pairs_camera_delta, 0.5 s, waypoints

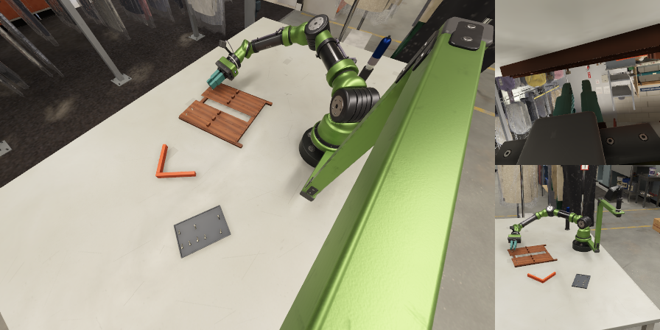R -162 -367 745, -72 69 3, 63 68 -37, 14. Camera 528, 0 -48 -88

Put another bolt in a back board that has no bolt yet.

position x=-19 y=+154 z=-114 rotation rx=+17.4 ry=+2.8 rz=-25.6 grip=-4
